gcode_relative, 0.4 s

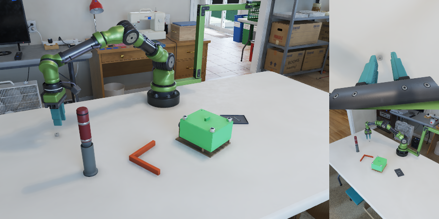R 168 -519 85, 0 1 -100, 91 -42 0, 32. Camera 1163 -548 581, -81 39 -44, 43 90 1

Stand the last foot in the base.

G91 G1 X-22.1 Y-8.2 Z-28.4 A-0.4 B0.1 C-3.8 S31.7
